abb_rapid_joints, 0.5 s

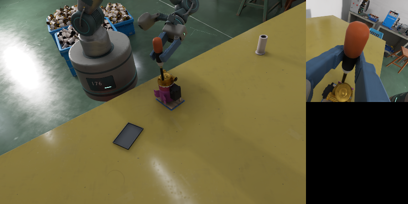R joints -70 28 112 -63 84 -39, 382 328 262, 74 -57 -37, -61 -80 1, 28. Torso joints 109. Base. Camera 1142 394 781, -70 -10 -71, -1 99 -13
MoveAbsJ [-70.1,27.7,112.0,-63.0,84.4,-38.6], vmax, fine, tool0;
g_MoveTo 27.9;
Set_torso [109.0];
Set_base [0.0,0.0,0.0];

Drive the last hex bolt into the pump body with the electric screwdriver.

MoveAbsJ [-70.2,27.5,111.9,-62.9,84.9,-38.8], vmax, fine, tool0;
g_MoveTo 0.0;
Set_base [0.1,-0.2,0.0];
